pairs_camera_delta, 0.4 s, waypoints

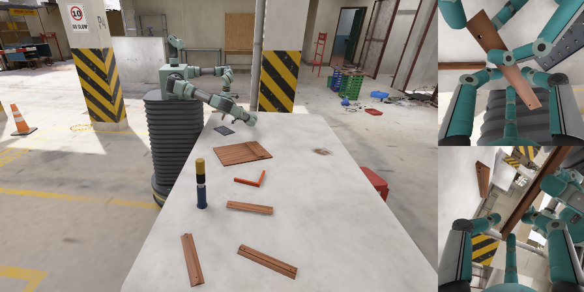R 116 -284 1808, -48 -42 77, 1 -88 -47, 39, tips 0 -28 146, 24 14 147, -24 14 146. L 41 -284 1788, -8 89 46, 32 46 -83, 34, tips 0 28 147, 20 -13 146, -20 -12 146. Base. Camera 702, 0 -88 -47

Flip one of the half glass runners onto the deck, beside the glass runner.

R: position x=+39 y=+40 z=-135 rotation rx=-10.7 ry=+2.8 rz=-5.0 grip=-1 thumb thumb_x=+0 thumb_y=+1 thumb_z=+0 index index_x=+0 index_y=+0 index_z=+0 middle middle_x=+0 middle_y=+0 middle_z=+0 | L: position x=+0 y=+0 z=+0 grip=-15 thumb thumb_x=+0 thumb_y=-9 thumb_z=-3 index index_x=-1 index_y=+6 index_z=-1 middle middle_x=+1 middle_y=+5 middle_z=-1 | base forward=+0 left=+0 turn_left=+0.0
